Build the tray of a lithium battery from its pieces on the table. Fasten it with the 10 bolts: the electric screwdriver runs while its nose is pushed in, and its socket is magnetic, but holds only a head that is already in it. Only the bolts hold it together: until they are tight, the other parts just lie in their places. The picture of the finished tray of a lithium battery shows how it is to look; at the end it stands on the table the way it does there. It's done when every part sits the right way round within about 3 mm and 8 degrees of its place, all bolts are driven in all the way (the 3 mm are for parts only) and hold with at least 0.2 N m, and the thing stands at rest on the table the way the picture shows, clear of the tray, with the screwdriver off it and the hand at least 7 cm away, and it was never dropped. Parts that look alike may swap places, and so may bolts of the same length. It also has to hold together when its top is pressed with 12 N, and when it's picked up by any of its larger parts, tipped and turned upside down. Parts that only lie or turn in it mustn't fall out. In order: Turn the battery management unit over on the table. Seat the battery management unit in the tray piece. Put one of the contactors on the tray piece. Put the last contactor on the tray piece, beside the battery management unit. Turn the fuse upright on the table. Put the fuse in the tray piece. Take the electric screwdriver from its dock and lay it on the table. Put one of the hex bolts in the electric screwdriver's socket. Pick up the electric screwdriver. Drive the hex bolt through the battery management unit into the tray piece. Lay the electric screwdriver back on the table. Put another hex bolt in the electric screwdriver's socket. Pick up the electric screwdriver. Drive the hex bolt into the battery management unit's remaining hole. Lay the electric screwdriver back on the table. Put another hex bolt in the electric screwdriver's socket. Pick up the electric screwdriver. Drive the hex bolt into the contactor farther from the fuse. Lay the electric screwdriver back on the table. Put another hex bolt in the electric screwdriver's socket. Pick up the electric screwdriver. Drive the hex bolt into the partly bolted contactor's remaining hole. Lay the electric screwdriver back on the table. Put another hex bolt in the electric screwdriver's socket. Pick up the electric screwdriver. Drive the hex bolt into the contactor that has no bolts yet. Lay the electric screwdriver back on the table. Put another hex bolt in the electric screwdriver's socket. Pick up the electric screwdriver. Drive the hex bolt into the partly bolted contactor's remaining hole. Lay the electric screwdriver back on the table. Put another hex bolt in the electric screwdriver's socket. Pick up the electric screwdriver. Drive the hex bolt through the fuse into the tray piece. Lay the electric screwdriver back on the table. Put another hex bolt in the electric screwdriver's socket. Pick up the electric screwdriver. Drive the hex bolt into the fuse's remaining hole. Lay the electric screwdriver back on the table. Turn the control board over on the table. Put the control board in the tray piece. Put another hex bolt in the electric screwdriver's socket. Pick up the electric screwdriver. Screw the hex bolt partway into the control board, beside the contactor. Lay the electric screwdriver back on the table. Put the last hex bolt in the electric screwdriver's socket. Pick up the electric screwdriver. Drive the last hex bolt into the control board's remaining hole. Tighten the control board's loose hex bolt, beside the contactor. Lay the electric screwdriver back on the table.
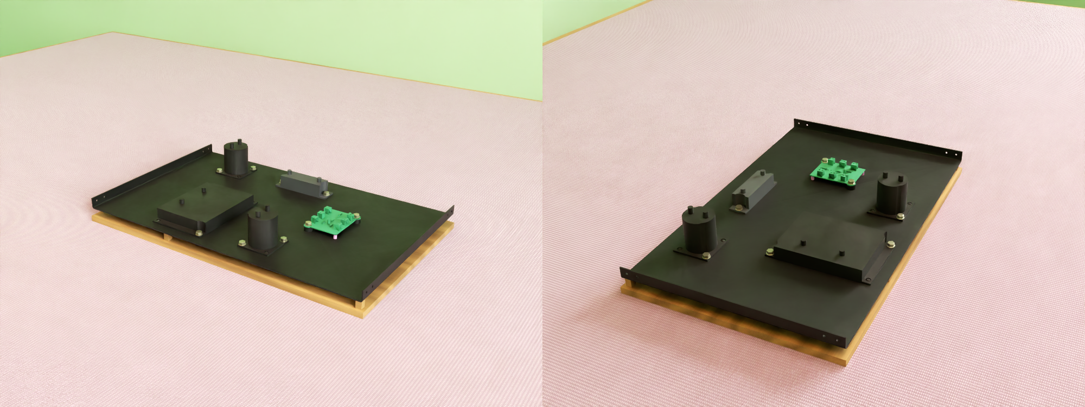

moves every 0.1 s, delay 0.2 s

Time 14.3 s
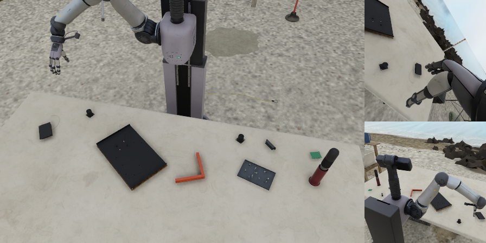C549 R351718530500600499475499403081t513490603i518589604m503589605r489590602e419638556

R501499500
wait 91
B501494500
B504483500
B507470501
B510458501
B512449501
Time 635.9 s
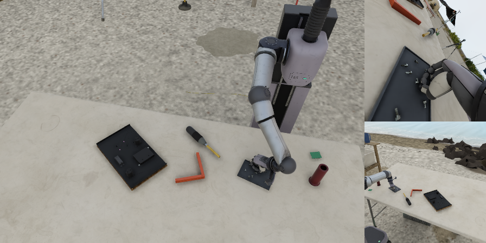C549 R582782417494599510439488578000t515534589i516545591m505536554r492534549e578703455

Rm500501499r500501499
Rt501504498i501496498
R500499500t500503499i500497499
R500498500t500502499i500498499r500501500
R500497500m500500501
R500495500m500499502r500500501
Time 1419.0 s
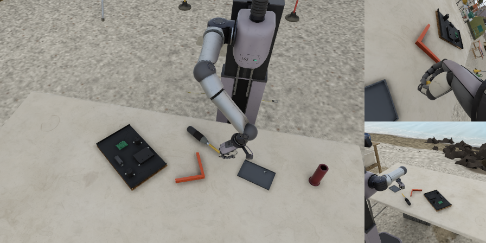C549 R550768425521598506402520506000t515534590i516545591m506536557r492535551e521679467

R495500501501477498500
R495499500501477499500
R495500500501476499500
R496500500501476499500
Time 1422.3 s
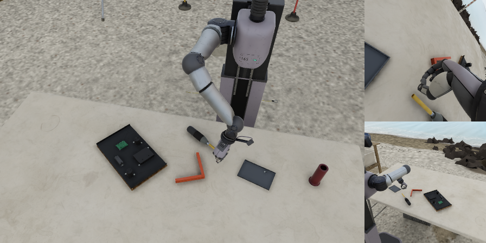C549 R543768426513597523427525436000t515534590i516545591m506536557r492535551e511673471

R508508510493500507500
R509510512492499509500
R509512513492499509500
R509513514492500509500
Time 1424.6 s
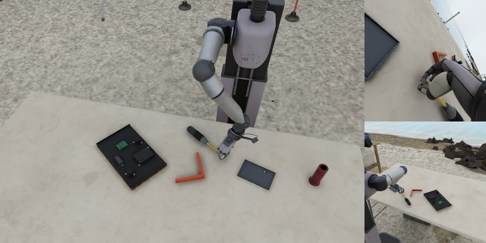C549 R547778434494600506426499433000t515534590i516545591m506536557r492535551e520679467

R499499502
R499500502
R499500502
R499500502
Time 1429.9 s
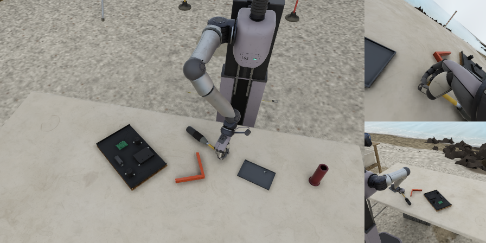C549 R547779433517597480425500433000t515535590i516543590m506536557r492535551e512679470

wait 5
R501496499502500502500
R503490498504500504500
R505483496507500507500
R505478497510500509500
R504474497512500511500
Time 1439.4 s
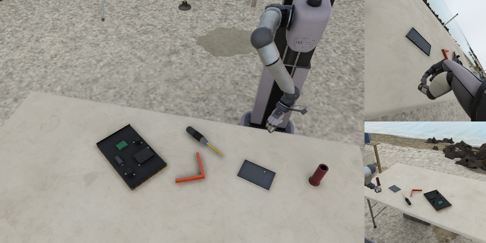C549 R603765461499600501425500434000t515535590i516543590m506536557r492535551e580664501

R439497503e467495526
R438497503500499500500
R439497503
R439497502
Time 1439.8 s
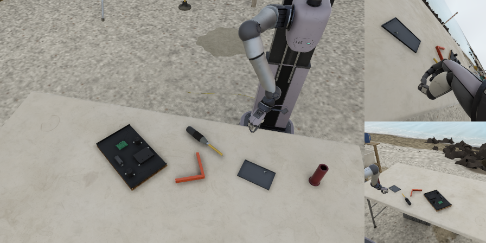C549 R579765461499600501425500434000t515535590i516543590m506536557r492535551e565661512

R439497502
R438497502
R437497502e483502520
R437496502
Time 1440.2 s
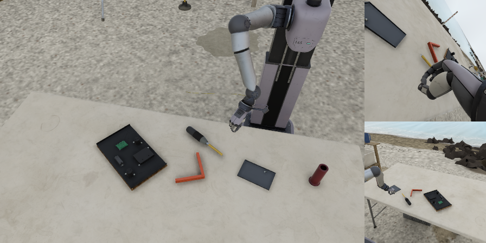C549 R558764462500600501425500433000t515535590i516543590m506536557r492535551e558660519

R438495502
R438496502
R437497503
R446498503
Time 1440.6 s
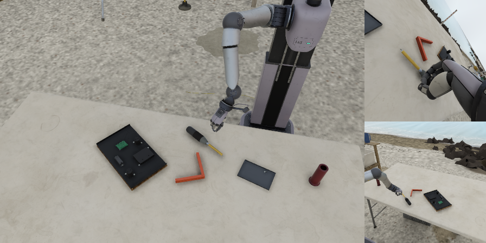C549 R536763463500600501425500433000t515535590i516543590m506536557r492535551e554661524

R467498501
R486498500
hold
hold
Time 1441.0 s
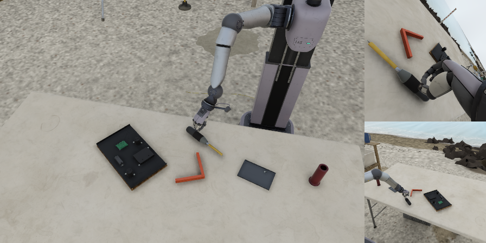C549 R519763463500600500425500433000t515535590i516543590m506536557r492535551e555662523

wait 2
Ri500500501
Rt500498503i500502503m500500503r500500501
Rt499487511i498518513m499500517r500497512
Rt500471515i499534515m497519540r499507537
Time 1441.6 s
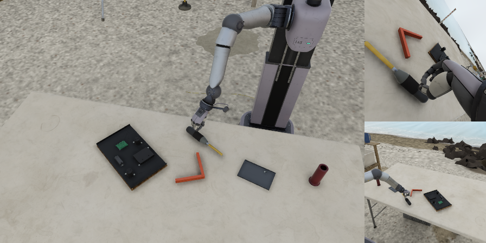C549 R518763463499600500425500433000t515535590i516544591m506536557r492535551e555662523

Rt496460510i501538509m498541544r497537550
Rt498469504i503526502m499551530r498553538
Rt499481499r499545516
Rt501491498i502505499
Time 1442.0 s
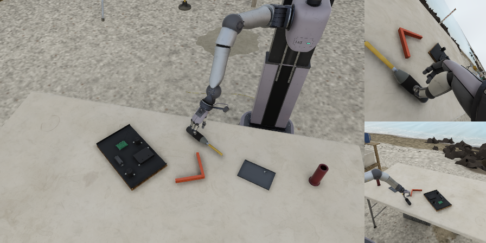C549 R518763463499600500425500433055t513503605i515580606m503560602r490550597e555662523

Ri501504499m500507499r500510499
Rr500507499
hold
Rm500501500
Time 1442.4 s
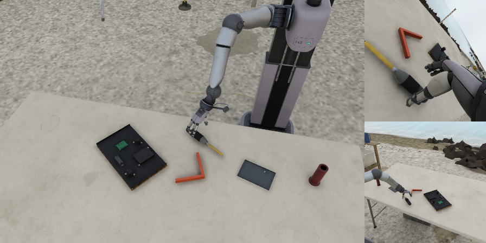C549 R518763463499600500425500433081t513490603i518589604m504588605r490586603e555662523

hold
Rr500501500
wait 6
R501501500t500509501i500496501m500496500r500496500
R502511500500499500500t500516501i500488501m500488500r500488500
R503522500i500487501m500488500
R502528501500499501500t500506500i500489500m500489500r500489500
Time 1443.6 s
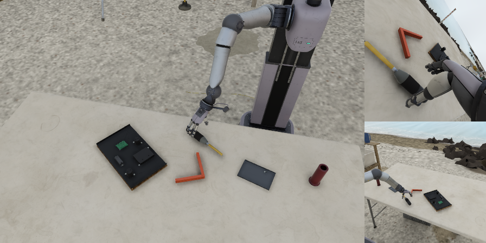C549 R519763463499600500425500433081t513493604i518587605m504587605r490588602e555663523

R502528501t500503500i500495500m500495500r500496500
R502525501500499500500t500504500i500499500m500499500r500496500
R502520500t499501500i500499500m500498500
R502513500
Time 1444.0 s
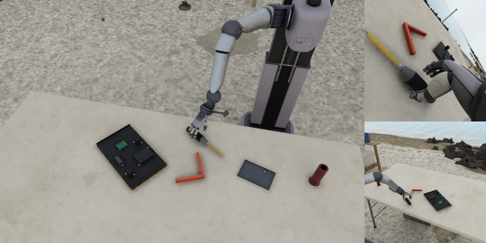C549 R519772463499600501426500433058t513504604i518574605m504575605r490576602e554672522

Rt500499500
R501501500
Rt500505500i500496500m500496500r500496500
Rt500506500i500495500m500495500r500495500
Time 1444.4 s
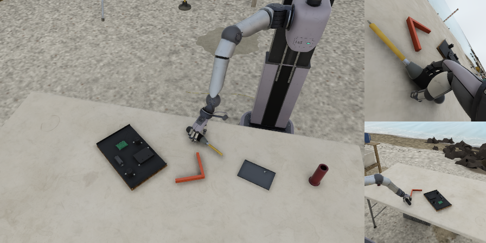C549 R519777463499600501427500432056t513505604i518574605m504574605r490574602e555675521

Rt500506500i500495500m500495500r500495500
Rt500505500i500495500m500495500r500495500
Rt500504500i500495500m500495500r500495500
Rt500504500i500495500m500495500r500495500
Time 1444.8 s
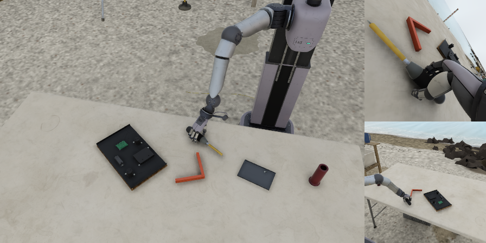C549 R519777463499600501427500432046t513511604i518569605m504569605r490569602e555675521

Rt500504500i500495500m500495500r500495500
Rt500504500i500495500m500495500r500495500
Ri500495500m500495500r500495500
Rt500504500i500501500m500501500r500495500
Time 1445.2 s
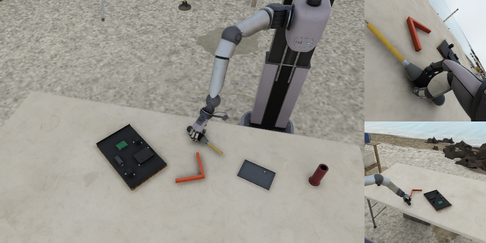C549 R519777463499600501427500432035t513515604i518563605m504563605r490563602e555675521

Rt501513498i500493499m500497499r500498499
Rt502528492i500485496m500493497r500496499
Rt504537485i499478493m500488496r500493498
Rr500494499
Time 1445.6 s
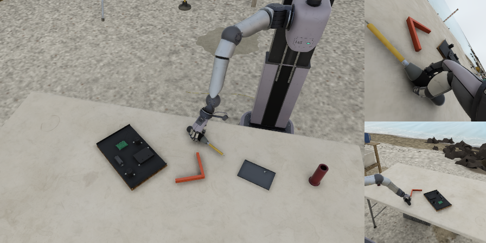C549 R519777463499600501427500432031t513517604i518561605m504561605r490562602e555675521

Rt504536484i499477492m500487496r501494499
Ri500476492r501494499
Rt502535484
Rr500494499
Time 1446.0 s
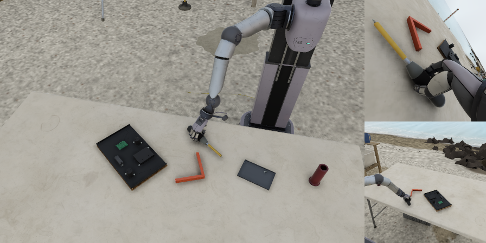C549 R519778463499600501427500432028t515520604i517560605m503560605r489560602e555675521

hold
Rt500535484
R501491501
R500481501e495486507
R500469501
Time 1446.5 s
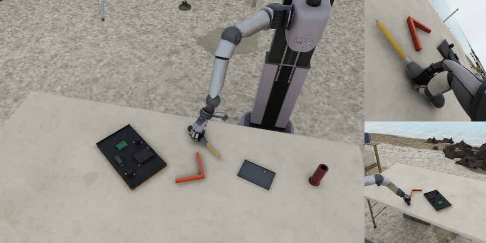C549 R519777463499600501427500432028t515520604i517560605m503560605r489559602e555675521

R500458500r501494498
R502453501501500501500t500535484e504461504
R503448500502499503500
R503451500507499507500t499536484
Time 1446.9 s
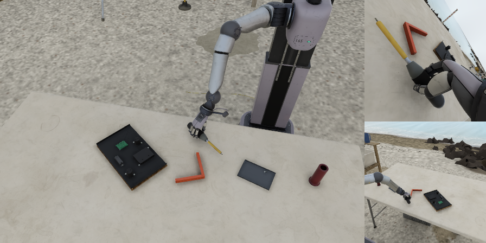C549 R519767463499600501427500432028t515520604i517560605m503559605r489559602e553665523

R503455500511498511500
R504465499517497516500i500477492
R505474498522496521500r501494499
R505481497526495525500
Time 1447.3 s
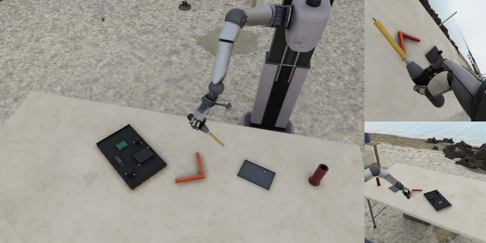C549 R519752463491599509428500431027t513519604i517559605m503559605r489560602e561652519

R506485496527495528500
R507486496527494529500
R507487496527494529500
R506488497527494529500
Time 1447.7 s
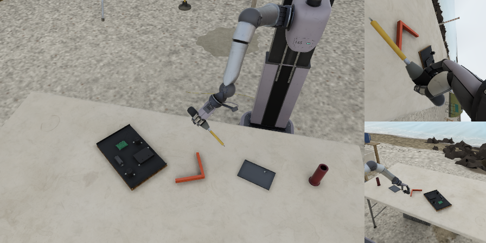C549 R520745462462585536432500427027t513519604i518559605m503560605r490561602e574652508

R505488498526494530500
R505489499525494530500
R506489499525493531500
R505491500523493530500
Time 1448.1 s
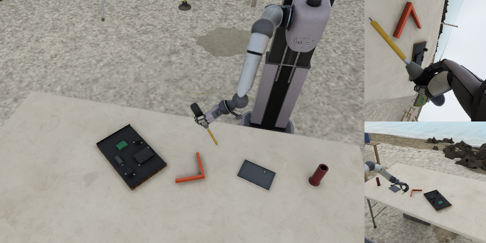C549 R520740462434552554437502422027t513519604i518559605m503560605r490561602e585660499

R505493500521494528500
R504498500517495523500m501488496
R503504501514496519500
R502506501509497513500
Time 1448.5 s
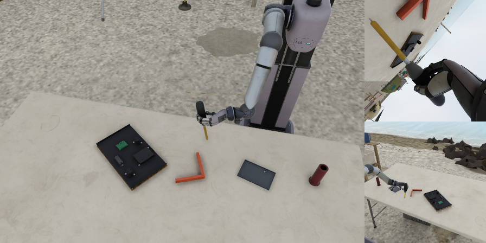C549 R521736461419511558442503418027t513519604i518559605m503560605r490561602e593672495

hold
R501500501
hold
Rr500493498
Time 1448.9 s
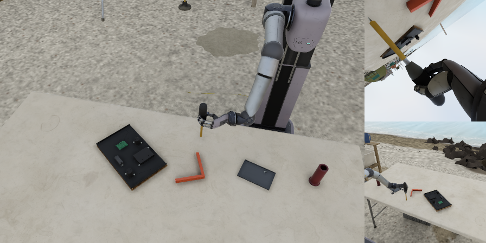C549 R522738461417493555444503417027t513519604i519559605m504560605r490561602e594679495

hold
hold
hold
hold
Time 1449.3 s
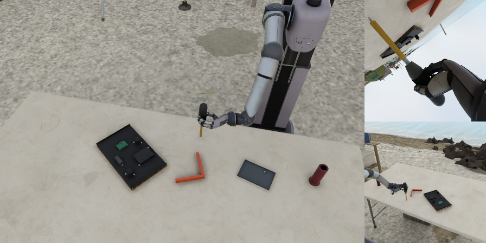C549 R522738461417493555445503417027t513519604i519559605m504560605r490561602e594679495

hold
hold
hold
hold
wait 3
